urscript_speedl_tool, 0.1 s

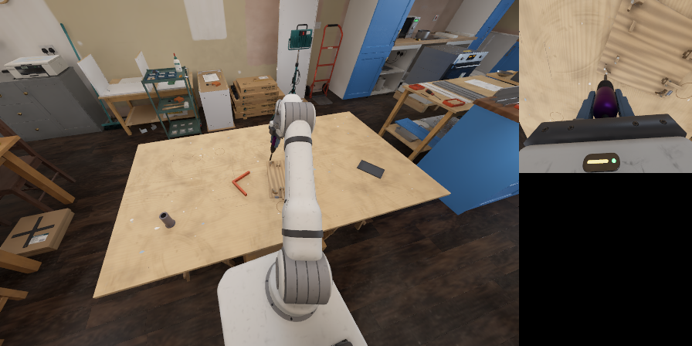R 87 633 805, -13 99 4, 48 9 -87, 35. Base. Head -19 48. Camera 824, 0 74 67, 100 0 0

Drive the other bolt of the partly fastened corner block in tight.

speedl(in_tool([-0.055, -0.030, 0.000, -0.18, 0.25, 0.00]), a=5)
rq_move(254)
set_base([0.000, 0.000, 0.00])
set_head([0.00, 0.00])
